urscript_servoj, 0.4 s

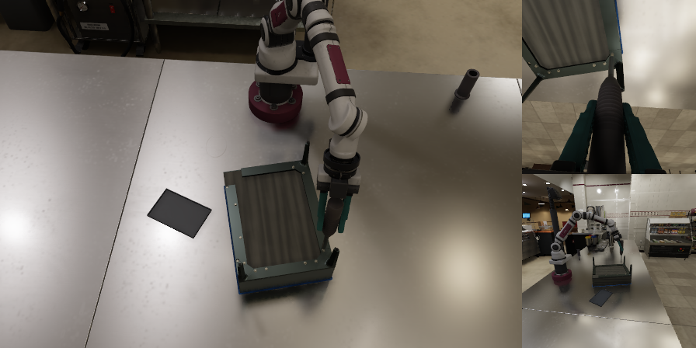R joints -19 33 76 -26 56 12, 542 145 238, 42 -1 -91, 4 100 0, 32. Camera 981 36 1108, -54 -5 -84, -8 100 0
servoj([-0.3260, 0.5841, 1.3269, -0.4578, 0.9722, 0.2113])
rq_move(152)

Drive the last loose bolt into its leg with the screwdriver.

servoj([-0.3274, 0.5978, 1.3527, -0.4520, 0.9268, 0.2380])
rq_move(254)
